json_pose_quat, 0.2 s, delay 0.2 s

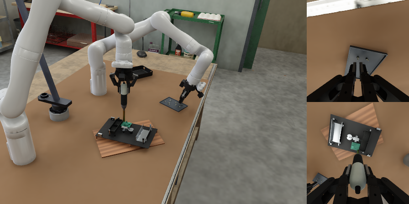R 365 41 235, 0 0 -100, -95 -31 0, 30. L 588 388 45, -33 4 -94, -13 -99 0, 8. Camera 830 -972 829, -25 82 -51, 94 33 6
{"right": {"position": [0.365, 0.041, 0.235], "rotation": [0.000, 0.810, -0.587, 0.002], "gripper": 0.030}, "left": {"position": [0.588, 0.388, 0.045], "rotation": [0.010, -0.983, 0.066, 0.171], "gripper": 0.008}}

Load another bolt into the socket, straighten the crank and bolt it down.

{"right": {"position": [0.365, 0.041, 0.233], "gripper": 0.021}, "left": {"position": [0.588, 0.388, 0.043], "gripper": 0.009}}
